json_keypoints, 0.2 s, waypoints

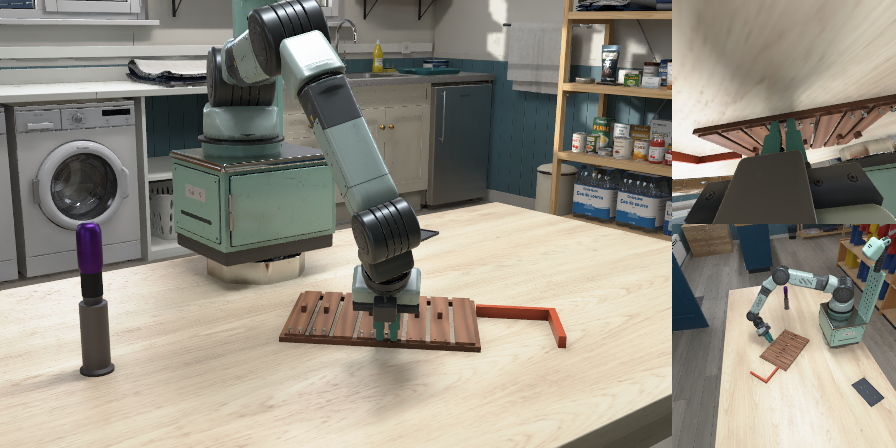R 463 -58 793, -40 39 -83, -69 -72 0, 10. Camera 1345 -839 1243, -77 59 -24, 61 79 1
{"arm": {"points": [511.3, -104.4, 892.5, 473.5, -47.2, 792.9, 452.6, -68.8, 793.0]}}

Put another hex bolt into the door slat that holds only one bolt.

{"arm": {"points": [519.4, -90.6, 906.7, 478.0, -34.9, 807.7, 459.1, -58.2, 807.1]}}
